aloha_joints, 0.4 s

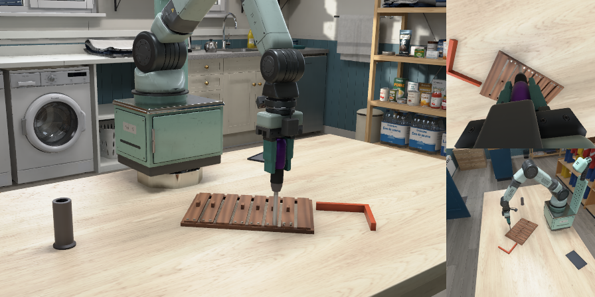R joints -7 43 -8 103 9 35 -2, 486 -21 916, -1 -1 -100, -7 -100 1, 35. Camera 1345 -839 1243, -77 59 -24, 61 79 1
[-0.123, 0.743, -0.139, 1.802, 0.160, 0.615, -0.035, 0.37]

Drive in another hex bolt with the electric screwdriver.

[-0.224, 0.758, -0.207, 1.775, 0.114, 0.651, 0.056, 0.00]
